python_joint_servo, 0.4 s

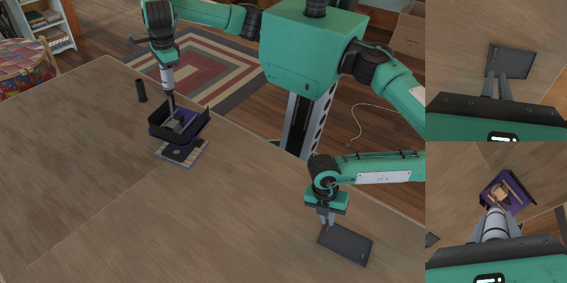R joints 113 40 -91 94 -71 102 75, 586 -207 355, 0 0 -100, -34 -94 0, 36. L joints 76 61 -84 110 74 -102 59, 524 382 78, -8 28 -96, -18 94 29, 10. Torso joints 554. Base. Camera 1095 444 883, -52 -48 -70, -66 75 -2
right.servo_j([1.978, 0.704, -1.589, 1.640, -1.238, 1.785, 1.316])
right.gripper.move(0.036)
left.servo_j([1.330, 1.059, -1.465, 1.911, 1.297, -1.775, 1.033])
left.gripper.move(0.010)
torso.move(0.554)
base.move(0.000, 0.000, 0.000)

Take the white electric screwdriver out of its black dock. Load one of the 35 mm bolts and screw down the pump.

right.servo_j([1.979, 0.704, -1.588, 1.640, -1.238, 1.786, 1.317])
right.gripper.move(0.026)
left.servo_j([1.304, 1.066, -1.496, 1.920, 1.205, -1.755, 1.002])
